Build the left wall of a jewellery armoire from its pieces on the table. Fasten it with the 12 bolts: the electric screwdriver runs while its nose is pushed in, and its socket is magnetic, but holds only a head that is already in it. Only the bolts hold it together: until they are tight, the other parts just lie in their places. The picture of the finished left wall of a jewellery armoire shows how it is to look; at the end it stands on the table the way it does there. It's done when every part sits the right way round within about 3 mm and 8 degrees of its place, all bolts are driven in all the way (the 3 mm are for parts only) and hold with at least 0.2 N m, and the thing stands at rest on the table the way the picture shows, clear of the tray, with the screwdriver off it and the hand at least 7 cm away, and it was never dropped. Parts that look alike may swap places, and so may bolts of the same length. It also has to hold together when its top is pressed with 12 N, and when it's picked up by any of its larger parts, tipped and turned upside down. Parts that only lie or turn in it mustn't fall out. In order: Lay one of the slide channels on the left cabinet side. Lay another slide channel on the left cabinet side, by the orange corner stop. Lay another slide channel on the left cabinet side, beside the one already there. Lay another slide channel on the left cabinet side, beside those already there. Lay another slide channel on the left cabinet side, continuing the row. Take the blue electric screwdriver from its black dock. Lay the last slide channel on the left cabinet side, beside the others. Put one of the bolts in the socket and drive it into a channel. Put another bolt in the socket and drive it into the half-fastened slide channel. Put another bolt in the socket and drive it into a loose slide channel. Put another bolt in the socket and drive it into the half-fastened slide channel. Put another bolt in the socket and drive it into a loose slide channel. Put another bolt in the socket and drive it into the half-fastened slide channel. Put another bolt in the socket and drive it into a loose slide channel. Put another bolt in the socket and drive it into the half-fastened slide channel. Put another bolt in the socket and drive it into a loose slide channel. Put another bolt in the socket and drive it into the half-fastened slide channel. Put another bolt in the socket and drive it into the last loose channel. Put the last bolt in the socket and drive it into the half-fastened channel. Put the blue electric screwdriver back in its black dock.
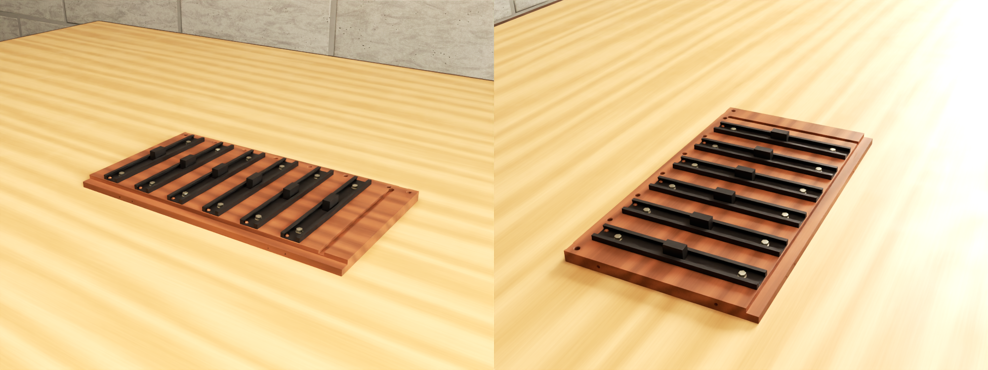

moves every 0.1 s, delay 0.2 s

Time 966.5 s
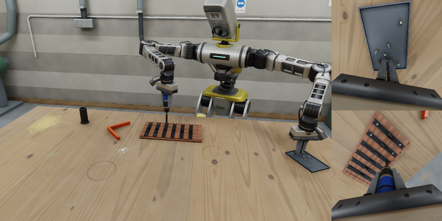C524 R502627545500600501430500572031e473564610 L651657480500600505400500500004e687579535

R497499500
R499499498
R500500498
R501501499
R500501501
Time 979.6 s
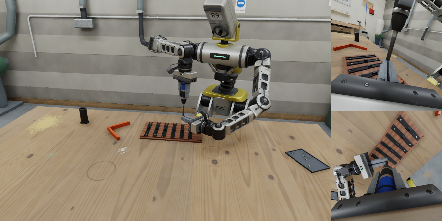C524 R523607529500600500430500571032e488555592 L522636529430502572572500570002e618618530

R500500500
hold
hold
hold
hold
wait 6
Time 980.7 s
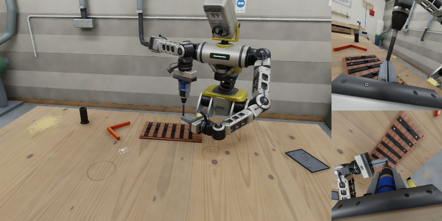C524 R523607529501600500430501571032e488555592 L522636529430501572572500570001e618618530

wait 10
L500500500500500500514
L500500500500500500507
hold
hold
L502501499
R500498500 L504501497
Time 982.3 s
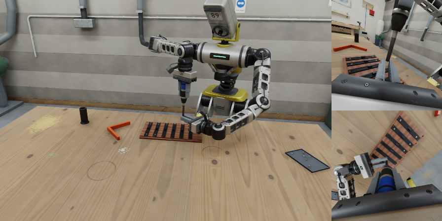C524 R523607529500600500430500571032e488555592 L522635529430501572572500570009e617618530

R498498499 L509501492500500498500
R493499498 L516501486501500496500
R484504494 L526502481504499490500
R476510489 L534503480507497482500e532490487
R467517485 L541505479510496475500
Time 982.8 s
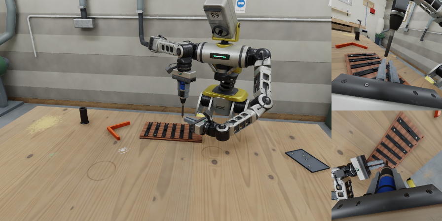C524 R521607528501600499430501571031e488555592 L527636525430503572571496570007e620617529

R462521482 L545505479512496470500
R463523483500500500500 L548507480513496467500
R468522486 L549506480514495466500
R477518489500500500500 L549507480514493467500
R487514493 L548506479512490467500
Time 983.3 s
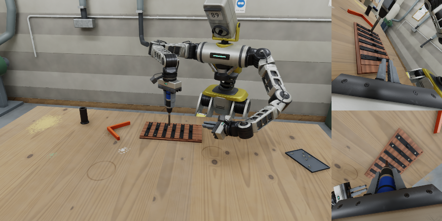C524 R503618519501600500430500571031e488561590 L550639514432525569551449569007e639610523

R495510497 L549507479511488467500
R499506499 L549506479511487468500
R500503500 L549506479511486468503
L549506478510484468503
L549506478509482469500
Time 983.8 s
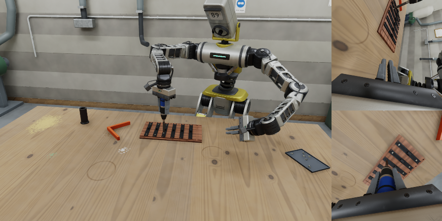C524 R498624517501600500430500571031e489566588 L576642503440548564496419558007e654599521

L549506478508481470500
L549505478508479471500
L550505477507478471500e515483502
Re501498500 L550506477506477472503
L550506477505476473503
